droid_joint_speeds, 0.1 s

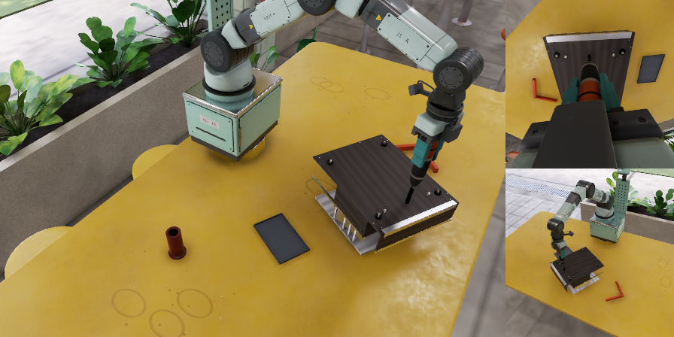R joints 3 46 -3 65 2 68 16, 603 -79 297, 0 1 -100, -38 -92 -1, 34. Camera 673 -879 911, -42 60 -68, 82 57 0

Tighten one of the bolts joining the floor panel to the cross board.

[0.00, -0.01, 0.00, 0.01, 0.00, 0.00, 0.00, 1.00]
